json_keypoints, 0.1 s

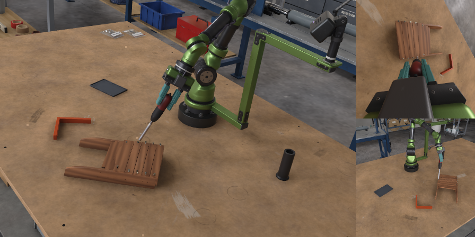R 318 147 986, 48 -3 -88, 72 -55 41, 31. Camera 1159 1131 1696, -59 -63 -51, -77 62 11
{"arm": {"points": [260.3, 150.2, 1091.1, 299.7, 161.2, 975.5, 336.6, 132.9, 996.6]}}

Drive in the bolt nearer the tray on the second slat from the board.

{"arm": {"points": [271.9, 139.0, 1104.1, 316.7, 145.8, 992.6, 331.6, 134.4, 999.7]}}
